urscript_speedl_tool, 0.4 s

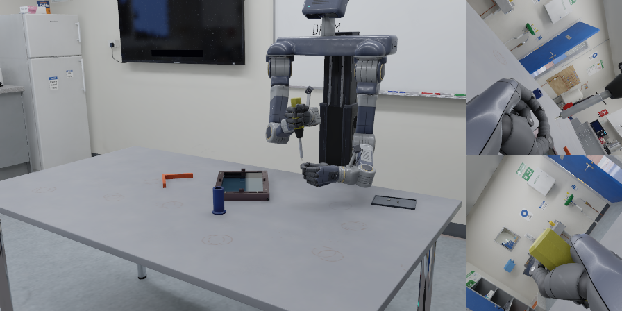R 236 263 1627, 24 -15 -96, -97 -7 -23, 0, tips 36 65 102, 19 35 71, 5 34 71, -9 29 68, -21 29 65. L 234 463 1677, -86 -14 50, 50 0 86, 0, tips 17 -41 107, 19 -51 108, 7 -44 67, -10 -41 60, -21 -41 54. Base. Camera 602, -1 24 97, 100 2 0

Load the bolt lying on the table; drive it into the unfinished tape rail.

speedl(in_tool([0.000, 0.001, 0.000, 0.00, 0.00, 0.00]), a=5) # right
rq_move(255) # right
set_thumb([0.000, 0.000, 0.000]) # right
set_index([0.000, 0.000, 0.000]) # right
set_middle([0.000, 0.000, 0.000]) # right
set_ring([0.000, 0.000, 0.000]) # right
set_little([0.000, 0.000, 0.000]) # right
speedl(in_tool([0.000, -0.002, 0.000, 0.13, 0.04, 0.04]), a=5) # left
rq_move(255) # left
set_thumb([0.000, 0.000, 0.000]) # left
set_index([0.000, 0.000, 0.000]) # left
set_middle([-0.002, 0.000, 0.003]) # left
set_ring([0.000, -0.001, 0.003]) # left
set_little([-0.001, 0.003, 0.001]) # left
set_base([0.000, 0.000, 0.000])
